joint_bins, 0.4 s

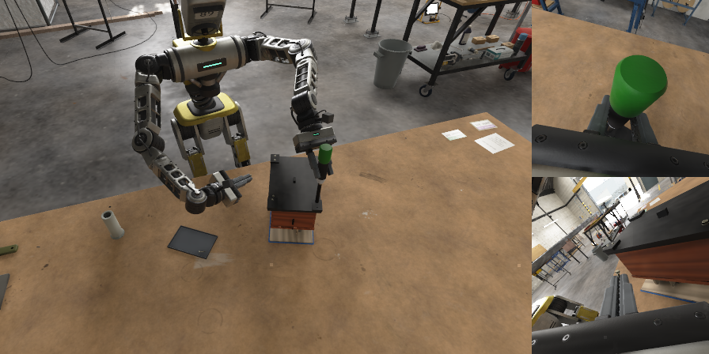R joints 60 23 -60 44 -42 87 -75, 524 -63 176, -25 95 -20, 91 16 -38, 2. L joints 106 10 -114 51 -97 40 42, 742 76 327, 78 -14 -61, -17 -98 0, 29. Torso joints 403. Base. Camera 1238 -380 960, -62 34 -71, 48 88 0

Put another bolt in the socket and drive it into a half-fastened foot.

120 123 138 136 134 123 80 8 128 128 128 128 128 128 128 0 128 128 128 128
